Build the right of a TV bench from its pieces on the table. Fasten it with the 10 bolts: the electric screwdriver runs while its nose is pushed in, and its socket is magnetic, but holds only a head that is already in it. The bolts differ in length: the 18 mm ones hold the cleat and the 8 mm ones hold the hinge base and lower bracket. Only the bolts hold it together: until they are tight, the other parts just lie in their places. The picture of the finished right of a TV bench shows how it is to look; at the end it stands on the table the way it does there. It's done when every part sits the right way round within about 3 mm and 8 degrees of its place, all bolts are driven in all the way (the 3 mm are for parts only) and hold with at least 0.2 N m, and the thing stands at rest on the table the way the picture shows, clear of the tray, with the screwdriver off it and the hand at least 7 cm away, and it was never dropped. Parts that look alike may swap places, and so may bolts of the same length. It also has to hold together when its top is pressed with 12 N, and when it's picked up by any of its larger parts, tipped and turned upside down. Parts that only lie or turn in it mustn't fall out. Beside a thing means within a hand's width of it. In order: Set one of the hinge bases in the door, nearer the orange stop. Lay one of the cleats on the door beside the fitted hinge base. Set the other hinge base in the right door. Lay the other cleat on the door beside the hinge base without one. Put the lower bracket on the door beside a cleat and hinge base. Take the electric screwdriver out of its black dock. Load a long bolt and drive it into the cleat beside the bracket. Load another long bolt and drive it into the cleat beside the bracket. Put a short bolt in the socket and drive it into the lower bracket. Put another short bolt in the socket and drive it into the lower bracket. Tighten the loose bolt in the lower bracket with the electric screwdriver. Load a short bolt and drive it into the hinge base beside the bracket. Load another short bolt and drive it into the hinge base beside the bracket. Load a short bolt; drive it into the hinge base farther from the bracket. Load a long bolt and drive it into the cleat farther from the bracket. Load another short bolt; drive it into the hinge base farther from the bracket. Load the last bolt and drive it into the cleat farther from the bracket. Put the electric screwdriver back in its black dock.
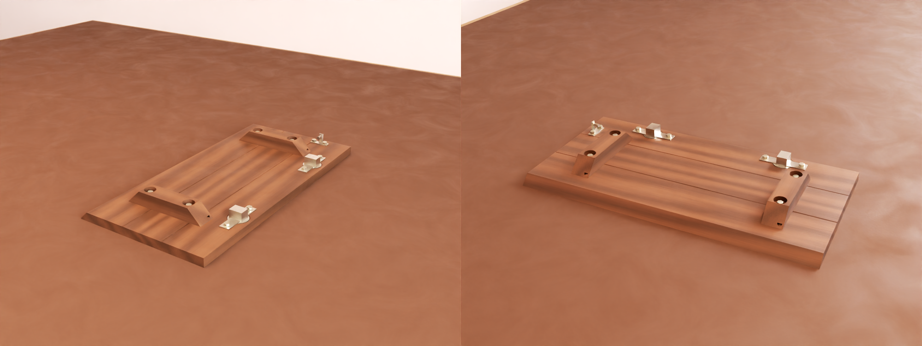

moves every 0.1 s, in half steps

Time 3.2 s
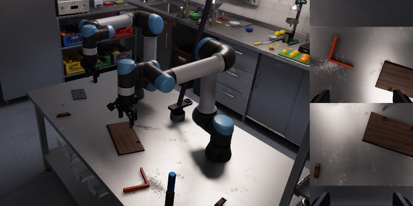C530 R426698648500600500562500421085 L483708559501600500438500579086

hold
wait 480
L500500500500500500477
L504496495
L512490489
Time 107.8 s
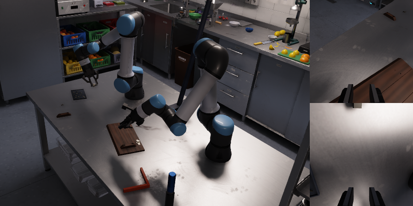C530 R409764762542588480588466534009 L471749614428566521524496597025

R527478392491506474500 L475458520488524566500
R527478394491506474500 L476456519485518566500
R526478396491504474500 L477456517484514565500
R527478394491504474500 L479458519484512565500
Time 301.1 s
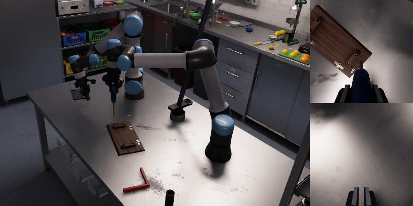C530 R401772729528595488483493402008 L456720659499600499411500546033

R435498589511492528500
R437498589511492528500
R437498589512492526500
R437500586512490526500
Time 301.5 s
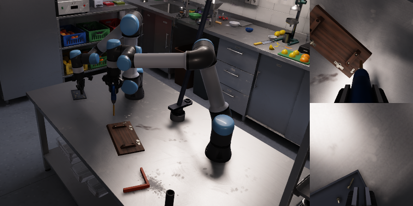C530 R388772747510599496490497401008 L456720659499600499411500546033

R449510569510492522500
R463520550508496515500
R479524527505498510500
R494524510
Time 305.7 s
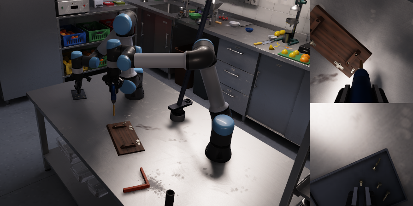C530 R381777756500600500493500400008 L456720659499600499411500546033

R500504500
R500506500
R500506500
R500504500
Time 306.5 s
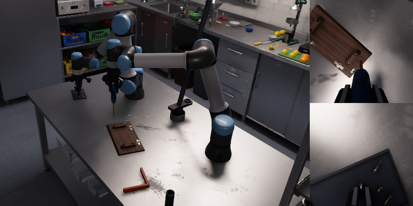C530 R381779756500600500493500400008 L456720659499600499411500546033

R500504500
R500504500
hold
R500502500
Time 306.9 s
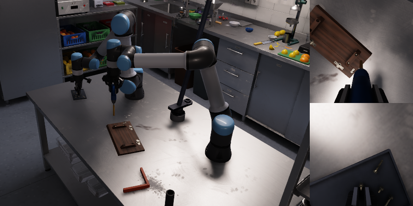C530 R381780756500600500493500400008 L456720659499600499411500546033

R500502500
R500504500
hold
R500500500
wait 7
R500500500500500500495
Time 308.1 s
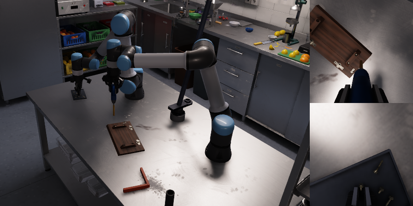C530 R381780756500600500493500400007 L456720659499600499411500546033

hold
R500500500500500500494
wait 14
R500494500 L500498500500504500500
R500480500 L500498500500512500500
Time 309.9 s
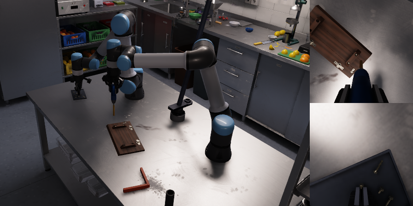C530 R381780756500600500493500400002 L456720659499600499412500547033

R509470487498502496500 L501498498500516500500
R527472462495504485500 L501498498500518500500
R544480440491504477500 L500496500500516500500
R556490422489506470500
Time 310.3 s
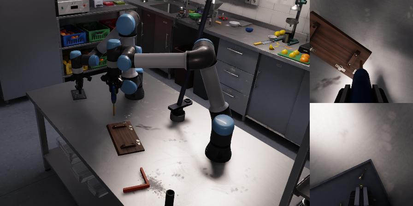C530 R386774749509600497491497400002 L456719658499600499419500558033

R561496413487508466500
R565498408486508464500
R565496408486508464500
R567494407487510463500
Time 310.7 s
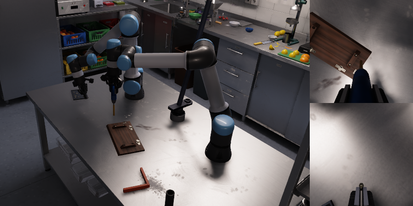C530 R400773730533594488484493402002 L456719658499600499419500559033

R565494408487510463500
R567496407487508463500
R565494408487508463500
R564494410488508461500
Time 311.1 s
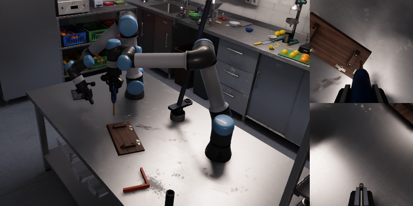C530 R415772710555581479475491403002 L456719658499600499419500559033

R563496411490508462500
R564496410490506462500
R564494410490506462500
R562494409490508462500
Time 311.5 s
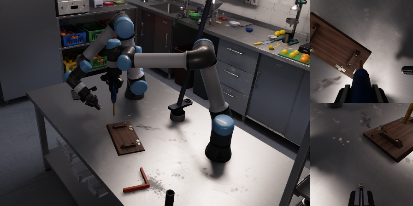C530 R427771693571564473470493405002 L456719658499600499419500559033

R562494409490508462500
R562494409491506461500
R561494413491506461500
R562496416492506464500
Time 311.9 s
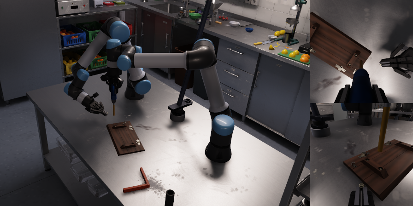C530 R442769671586538467465498406002 L456719658499600499419500559033

R561496429492504472500
R551496456496502486500
R535496477498502493500
R516498490
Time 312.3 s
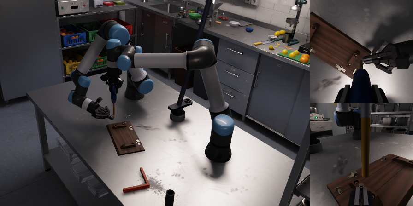C530 R453768660590526465463500407002 L456719658499600499419500559033

R504500498
hold
hold
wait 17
L500498503501500498500
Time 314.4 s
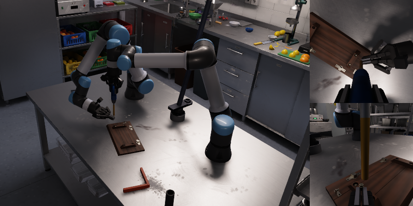C530 R454768660590525464463500407002 L456719658499600499419500559033

L499498504503500497500
hold
L500500500
L500502500
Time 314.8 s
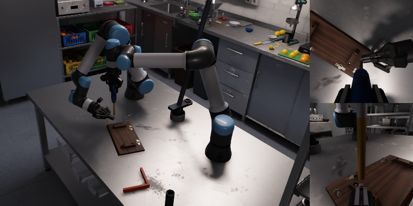C530 R454768660590525464463500407002 L456719659501600500419501559033

L500504500
L500506500
L500504500
L500504500
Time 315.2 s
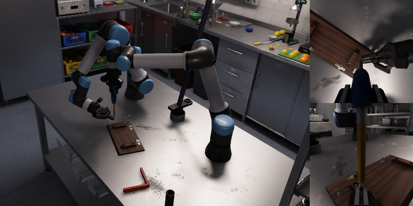C530 R454768660590525464463500407002 L456721659501600500419501559033

L500504500
L500504500
L500504500
L500504500
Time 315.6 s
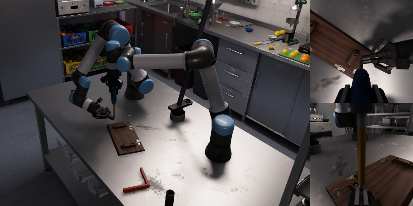C530 R454768660590525464463500407002 L456722659501600500419501559033

L500502500
L500500500
L500500500500502500500
L500500500500510500500
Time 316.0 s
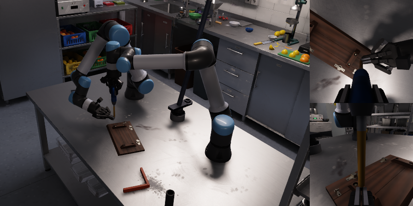C530 R454768660590525464463500407002 L456723659501600500419501559033

L500500500500518500500
L500498500500520500500
L500498500500516500500
hold
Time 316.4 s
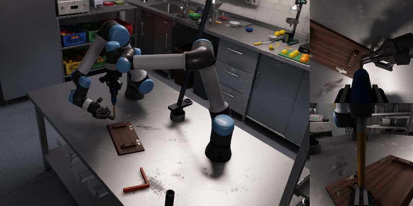C530 R454768660590525464463500407002 L456723659501600500428501569033

L500500500
hold
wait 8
R500498500500500500514
R500500500500500500504
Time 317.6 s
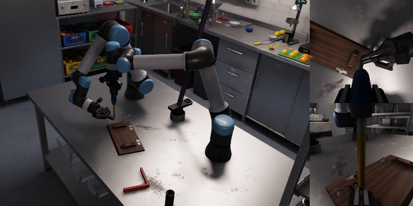C530 R454768660590525464463500407017 L456723659501600500428501570033

hold
hold
hold
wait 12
R499500502 L502498501
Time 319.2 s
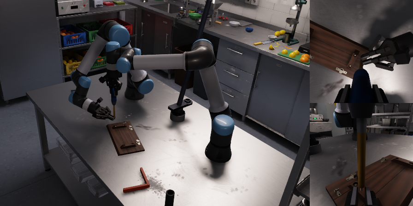C530 R454768660590525464463500407010 L456723659501600500428501570033

R492498503 L509502505
R484496507502500501500 L518508510
R484502507503500508500 L531518516
R489510504507500516500 L541522519
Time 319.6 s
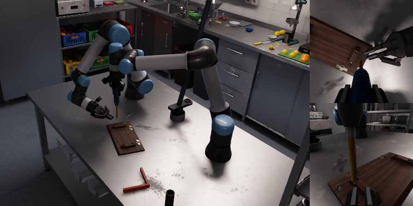C530 R451769661589529465463500407010 L461726662501600500428501570033

R497516500509500523500 L544526522502500501500
R504522498511500528500 L541528522
R507526498511500528500 L533528517
R508526497510500525500 L525526514
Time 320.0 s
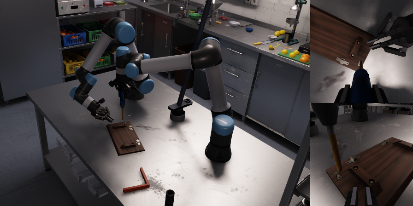C530 R452774661582548468463500407010 L469733666500600500428500570033

R505522497507500516500 L513522506500500500500
R501516498503502508500 L503516503
R502510501 L500510500
L500502500
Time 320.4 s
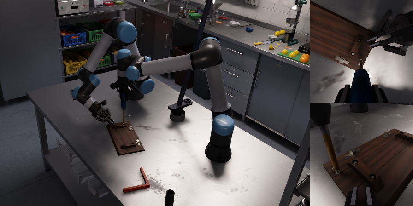C530 R452777661579553469463501407010 L470736667500600501428500570033

hold
hold
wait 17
L502498501499500502500
hold
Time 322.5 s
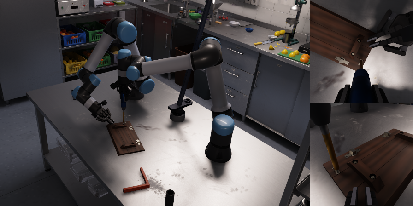C530 R452777661579553468463500407010 L471736667499600500428500570033

hold
L500500500
hold
L500502500
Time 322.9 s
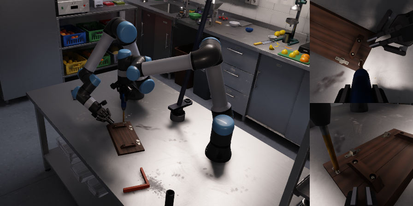C530 R452777661579553468463500407010 L471736667499600500428500570033

hold
L500502500
hold
L500502500
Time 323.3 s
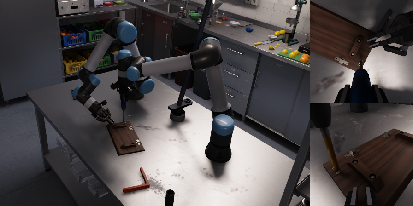C530 R452777661579553468463500407010 L471737667499600500428500570033

hold
L500502500
hold
L500502500
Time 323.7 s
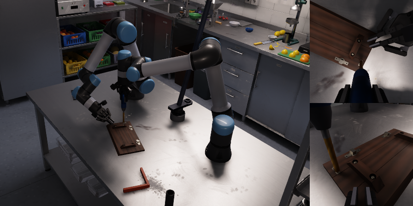C530 R452777661579553468463500407010 L471737667499600500428500570033

hold
L500502500
hold
L501502498
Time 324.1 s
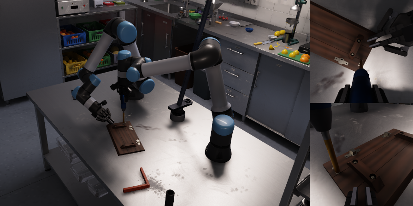C530 R452777661579553468463500407010 L471738667499600500428500570033

L500498500
hold
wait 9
L500500500
R500504500 L500502500
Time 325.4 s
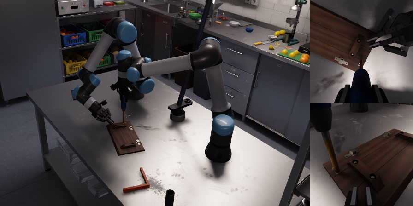C530 R452777661579553468463500407010 L471738667499600500428500570033

R500508500 L499504502
R500508500 L499506502
R500506500 L500508500
R500506500 L500510500
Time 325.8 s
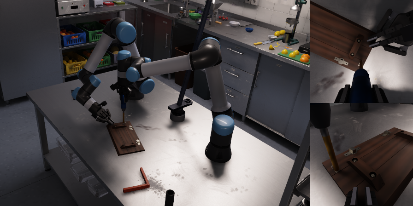C530 R452778661579553468463500407010 L470738667500600500428500570033

L500510500
hold
hold
L500508500
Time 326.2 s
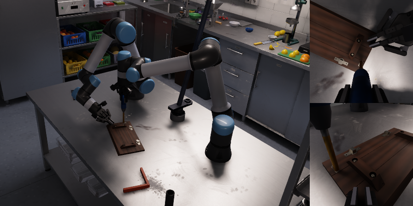C530 R452778661579552468463500407010 L470739667500600500428500570033

hold
hold
hold
L500508500
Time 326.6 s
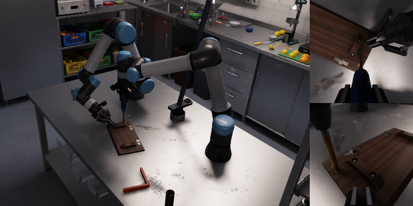C530 R452778661579552468463500407010 L470739667500600500428500570033

hold
hold
hold
L500508500
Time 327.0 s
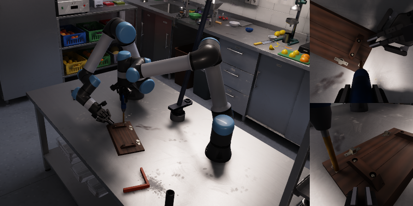C530 R452778661579552468463500407010 L470739667500600500428500570033

hold
hold
hold
L500502500
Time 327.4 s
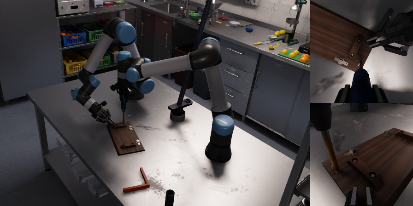C530 R452778661579552468463500407010 L470739667500600500428500570033

L500496500
L500492500
L500488500
L500482500
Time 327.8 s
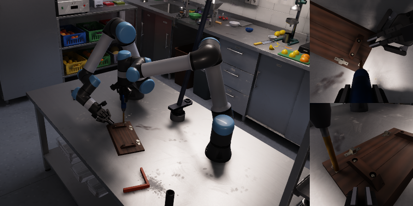C530 R452778661579552468463500407010 L471738667500600500428500570033

L500480500
L500480500
L500480500
L500480500
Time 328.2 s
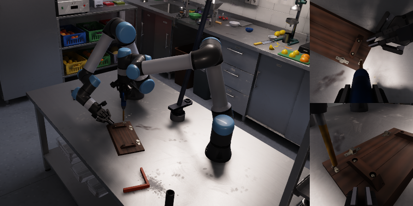C530 R452778661579552468463500407010 L470734667499600500428500570033

L500484500
L500490500
hold
hold
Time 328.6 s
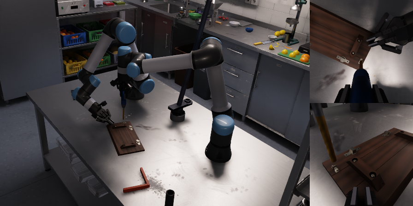C530 R452778661579552468463500407010 L471732667499600500428500570033

hold
hold
hold
hold
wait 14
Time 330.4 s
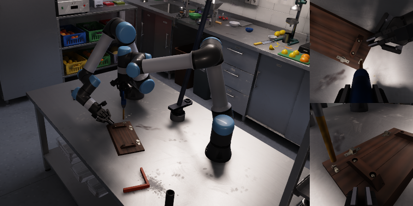C530 R452778661579552468463500407010 L471732667499600500428500570033

hold
hold
hold
hold
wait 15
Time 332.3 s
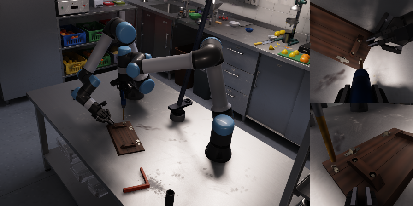C530 R452778661579552468463500407010 L471732667499600500428500570033

hold
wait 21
R500498500 L500498497
R500484500 L502494489
R492474512510506501500 L504486477
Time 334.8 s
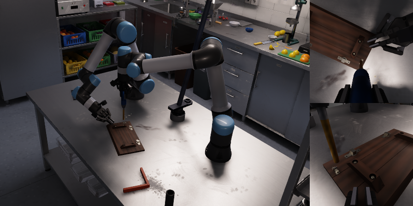C530 R452776661579553468462501407010 L471731665499600500428500570033

R473474538527516502500 L507478461
R455482562544528501500 L510470445
R444492578554538501500 L512462431
R437498586558544503503 L513462429497500500500
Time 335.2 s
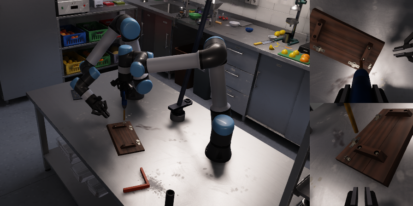C530 R442773675571564470442529424010 L473724653499600500428499570033

R437500589560546504500 L511466435
R436500590560550504497 L509474450
R437500589557552507500 L506482468
R433500590554554507500 L504490483
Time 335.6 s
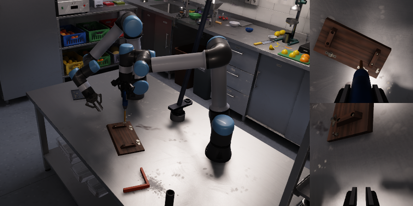C530 R428773694557578475419550469013 L475720643499600499428500570033

R432498592552556507500 L501496493
R433498590549558510504
R433500593548560512500
R436500590543560511514 L500498500
